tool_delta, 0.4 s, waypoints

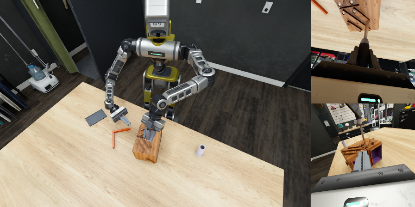R -205 831 505, 71 9 -70, -70 0 -71, 2. L -64 728 356, -31 83 -46, 83 0 -55, 29. Base. Camera 1000, -3 78 62, 100 3 0

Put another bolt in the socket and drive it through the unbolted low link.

R500500500500500500498 L478469453499499500490 B500500500
